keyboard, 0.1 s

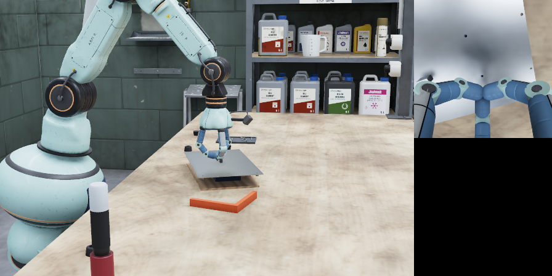R 23 412 1624, 0 100 -1, -64 -1 -77, 0, tips 0 -8 132, 7 4 132, -7 3 132. Base. Camera 1244, 0 21 98, 100 1 0

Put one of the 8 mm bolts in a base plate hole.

> f6 middle -1 0 0
